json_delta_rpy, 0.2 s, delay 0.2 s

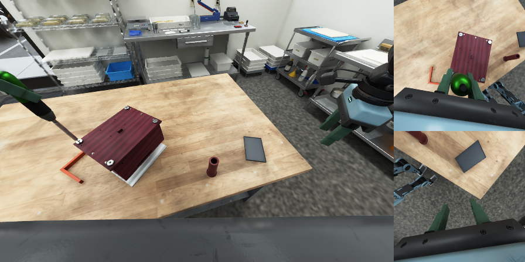R 398 -369 1063, 0 0 -100, 87 -50 0, 50. L 448 402 1165, 38 -22 -90, -50 -87 0, 32. Base. Camera 171 -1 1350, 64 -1 -77, -1 -100 0

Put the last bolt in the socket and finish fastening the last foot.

{"left": {"grip": 0.00}}
